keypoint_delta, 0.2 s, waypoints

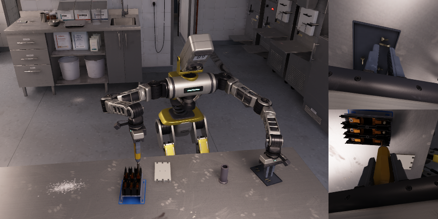R -130 880 1187, 0 100 0, -30 -1 95, 30. L 532 1064 1217, 0 100 0, -95 0 -32, 18. Base. Camera 1864, 0 49 87, 100 0 0

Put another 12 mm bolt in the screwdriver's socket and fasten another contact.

R500505499491499528509499472 L500500499 B500500500
